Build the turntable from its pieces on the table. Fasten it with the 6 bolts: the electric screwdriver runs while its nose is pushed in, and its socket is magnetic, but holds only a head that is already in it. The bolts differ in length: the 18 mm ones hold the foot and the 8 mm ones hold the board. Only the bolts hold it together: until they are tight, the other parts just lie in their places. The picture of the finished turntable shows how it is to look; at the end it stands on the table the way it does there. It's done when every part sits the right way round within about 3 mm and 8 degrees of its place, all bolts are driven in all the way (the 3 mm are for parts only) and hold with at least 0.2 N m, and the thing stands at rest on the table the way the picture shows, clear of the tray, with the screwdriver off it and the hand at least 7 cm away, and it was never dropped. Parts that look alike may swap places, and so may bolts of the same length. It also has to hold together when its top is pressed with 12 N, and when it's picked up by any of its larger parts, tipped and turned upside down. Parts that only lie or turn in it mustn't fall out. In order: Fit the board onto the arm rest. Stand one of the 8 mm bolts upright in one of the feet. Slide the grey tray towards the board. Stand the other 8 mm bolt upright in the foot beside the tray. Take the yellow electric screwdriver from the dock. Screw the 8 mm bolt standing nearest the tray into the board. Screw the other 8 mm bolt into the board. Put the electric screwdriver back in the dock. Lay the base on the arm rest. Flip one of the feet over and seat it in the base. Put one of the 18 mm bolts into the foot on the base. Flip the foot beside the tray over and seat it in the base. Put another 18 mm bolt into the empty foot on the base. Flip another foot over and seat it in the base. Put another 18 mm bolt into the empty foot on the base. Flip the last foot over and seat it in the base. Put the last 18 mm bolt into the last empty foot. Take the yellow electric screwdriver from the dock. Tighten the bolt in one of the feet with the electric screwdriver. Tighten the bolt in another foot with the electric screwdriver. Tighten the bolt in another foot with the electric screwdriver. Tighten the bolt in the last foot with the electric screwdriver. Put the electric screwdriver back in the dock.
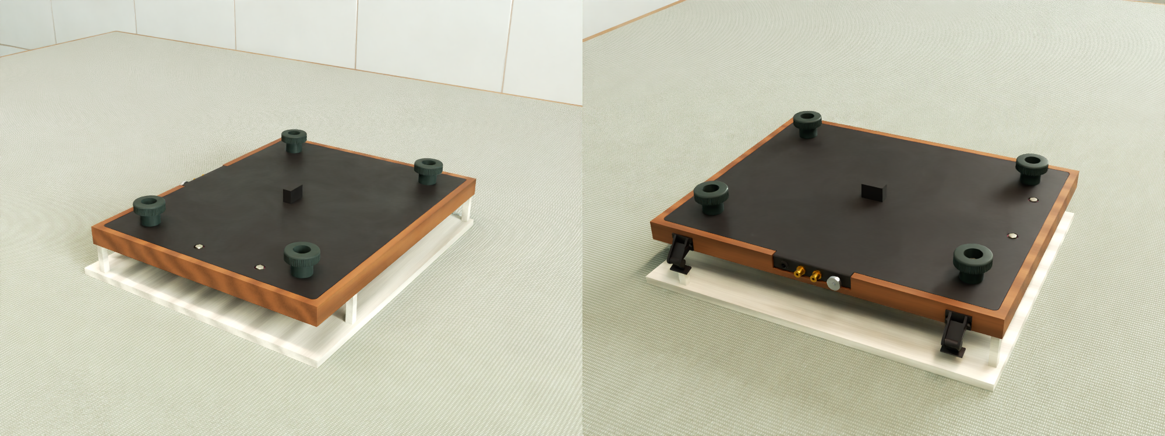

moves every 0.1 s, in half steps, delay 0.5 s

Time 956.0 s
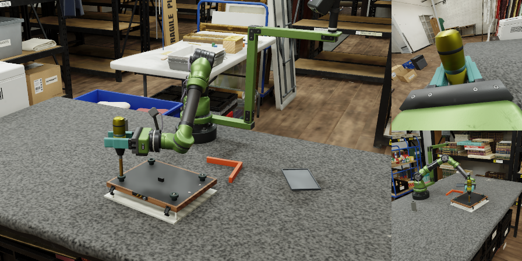C521 R435636580400499504504500600041e507589637

R553494460500488500500
R557496456500488500500
R553498460500490500500
R543498467500492500500
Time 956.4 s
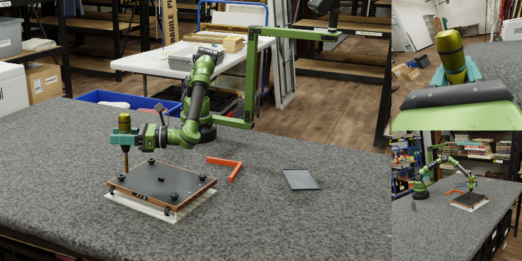C521 R441633575400499500500500600041e510589637

R534498473500492500500
R536498473500492500500
R549498466500490500500
R562500455500488500500
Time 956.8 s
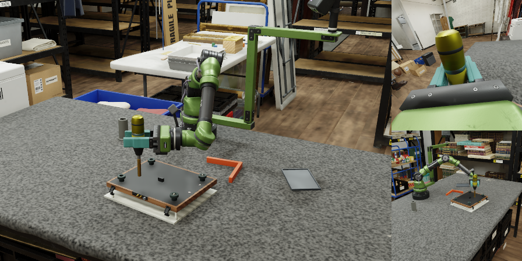C521 R452632566400499492492500600041e515592636

R568498445500486500500
R562500449500486500500
R549500460500488500500
R532506476
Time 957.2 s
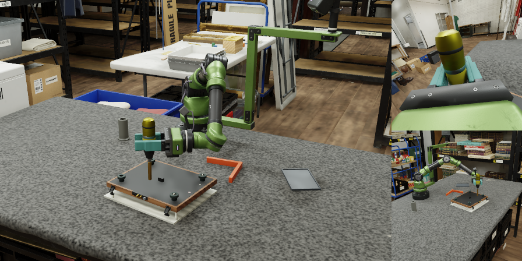C521 R461632560401499486486500599041e518595635

R517512489500496500500
R506514496
R502510498
hold
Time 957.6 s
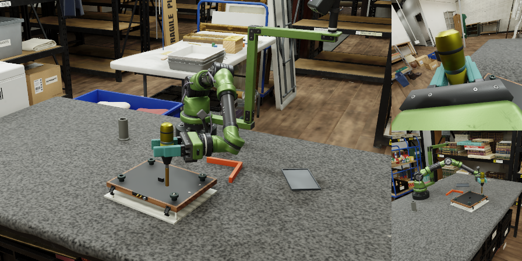C521 R474632549403499477477500597041e523602633

R500502500
hold
hold
R500500500
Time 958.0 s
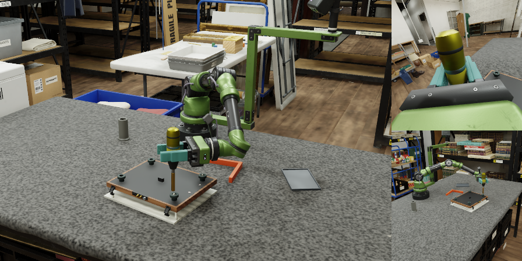C521 R477635548403499475475500597041e524604633

hold
hold
hold
hold
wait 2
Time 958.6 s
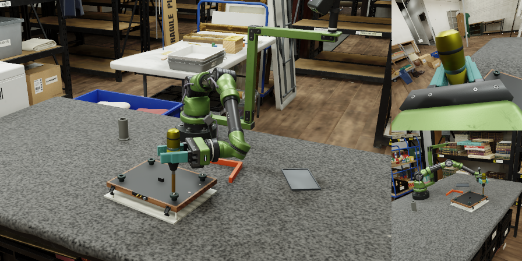C521 R477636548403499476476500597041e524605633

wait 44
R500500502500500498500
R500502502e492496499
R500504502
R500506502
R500506502
R502506500
R502504500
R502504502
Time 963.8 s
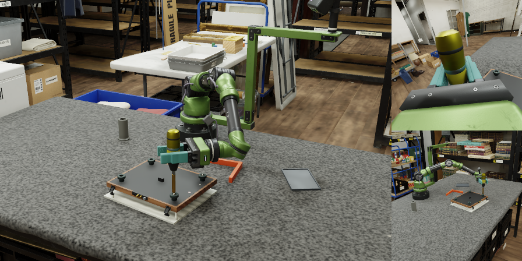C521 R477636548403500476476500597041e523604632

hold
R502504502
R502508502
R502512500
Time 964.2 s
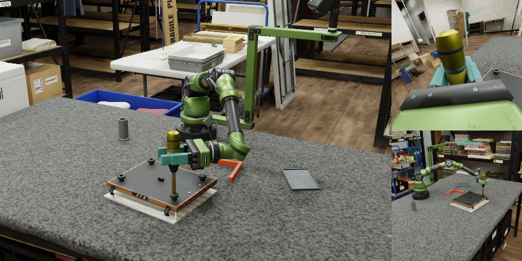C521 R477637548403500475475500597041e523605632

R502512500
R502512502
hold
hold
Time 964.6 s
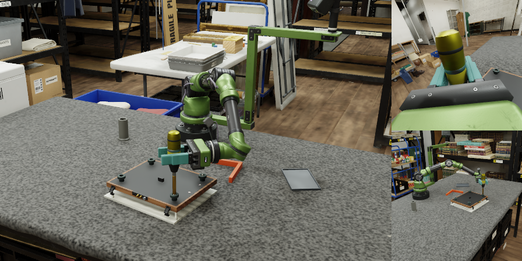C521 R477637549403499475475501597041e524605632

R500510502
hold
hold
hold
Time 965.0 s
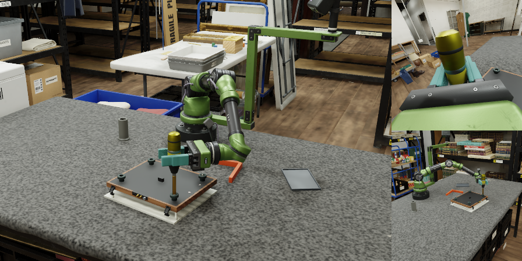C521 R477638548403499475475501597041e524605632

hold
R500512502
hold
hold
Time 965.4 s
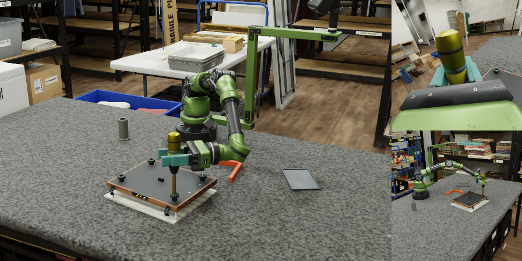C521 R477638549403500475475500597041e524605632

hold
hold
hold
hold
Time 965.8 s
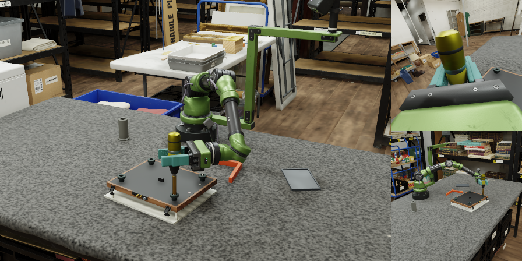C521 R477638548403499475475501597041e524605632

hold
hold
hold
hold
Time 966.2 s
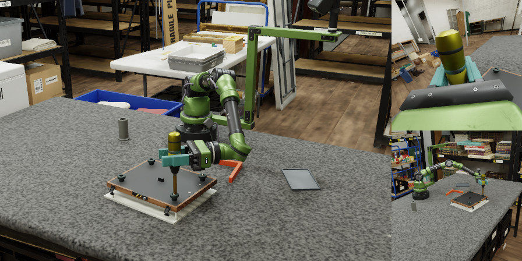C521 R478638548403500475475501597041e524605632

hold
hold
R500510502
R498508504
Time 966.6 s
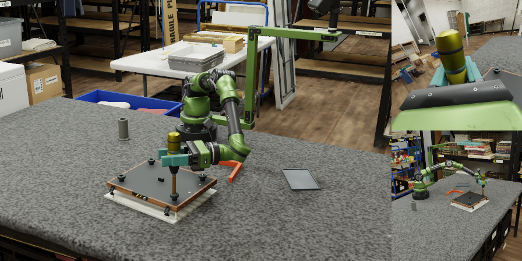C521 R477638549403499476476500597041e524605632

R496508504
hold
R498510500
R500508498
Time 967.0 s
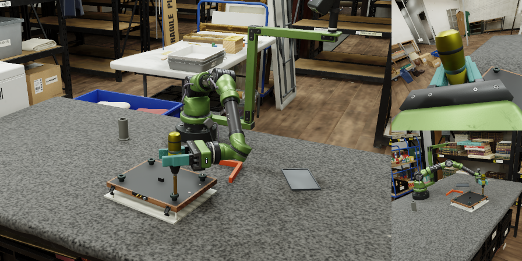C521 R478638548403500475475502597041e524605632

R502506500
hold
R502506502
hold
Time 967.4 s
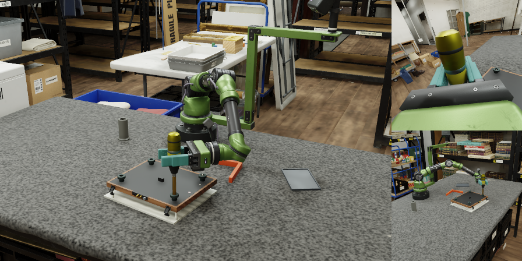C521 R477639549403500475475501597041e524605632

R502508502
hold
R500508502
hold
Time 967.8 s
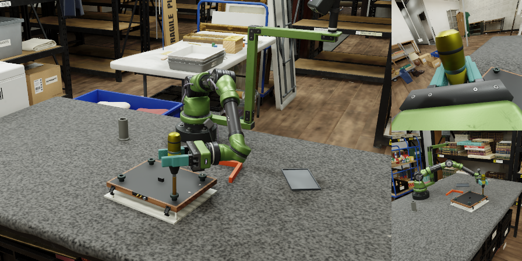C521 R477639548403499475475500597041e524605632

hold
hold
hold
hold
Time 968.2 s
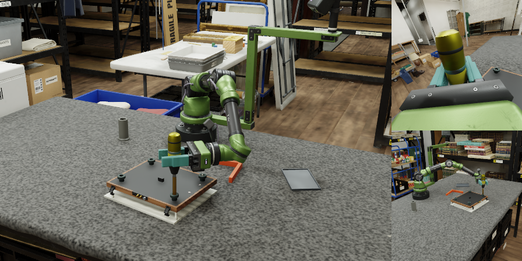C521 R477639549403499475475501597041e524605632

hold
hold
hold
hold
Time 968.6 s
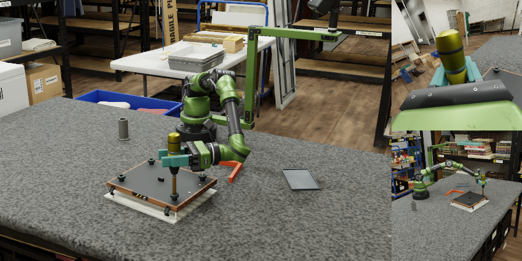C521 R477639549403499475475501597041e524605632

hold
hold
hold
hold
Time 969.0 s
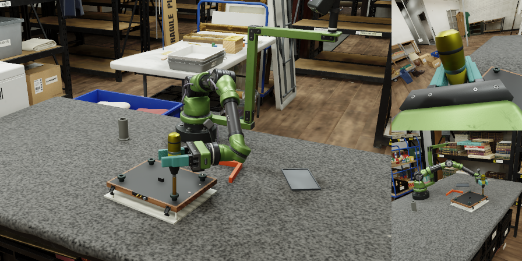C521 R477639549403499475475501597041e524605632

hold
R502508502
R502510502
R502512502
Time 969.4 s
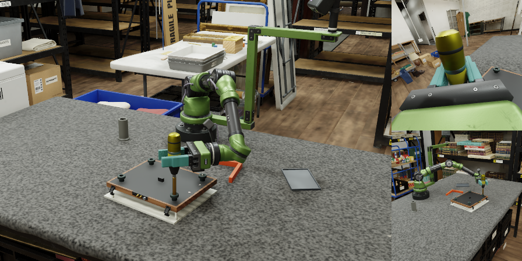C521 R477639549403499475475501597041e524605632

hold
hold
R500508502
hold
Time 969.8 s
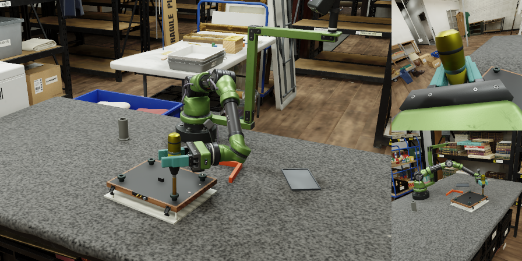C521 R477639549403499475475501597041e524606632

hold
R500510502
hold
hold
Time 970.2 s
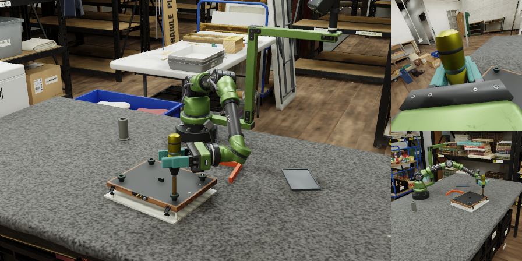C521 R477639549403499475475501597041e524606632

hold
hold
hold
hold
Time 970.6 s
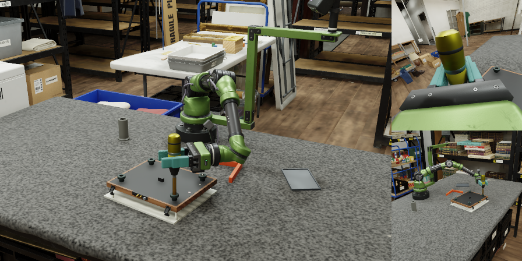C521 R477640549403499475475501597041e524606632

hold
hold
hold
hold
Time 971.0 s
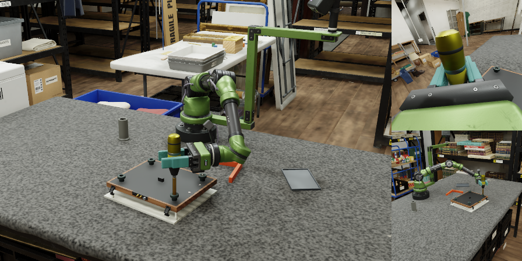C521 R477640549403500475475501597041e524606632

R500510502
hold
hold
hold
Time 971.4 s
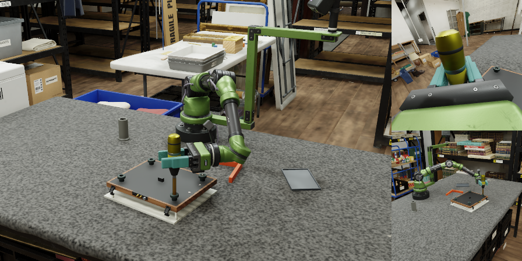C521 R477640549403500475475501597041e524606632

hold
hold
hold
hold
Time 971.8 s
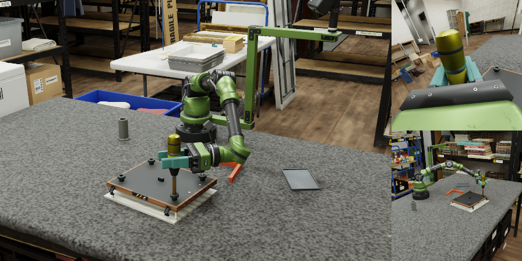C521 R477640549403500475475501597041e524606632

hold
hold
hold
hold
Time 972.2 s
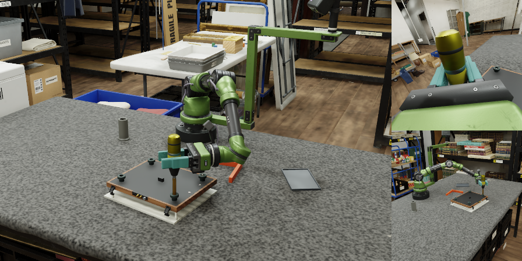C521 R477640549403500475475501597041e524606632

R500508502
hold
hold
hold
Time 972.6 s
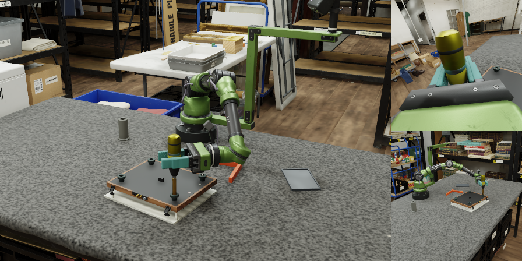C521 R477640549403500475475501597041e524606632

hold
hold
hold
hold
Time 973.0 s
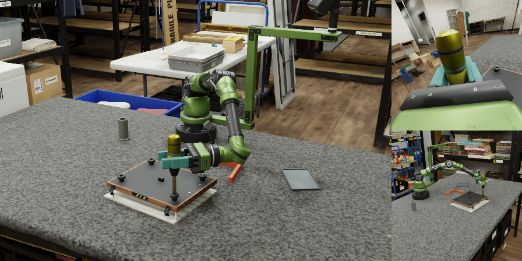C521 R477640549403500475475501597041e524606632

hold
hold
hold
hold
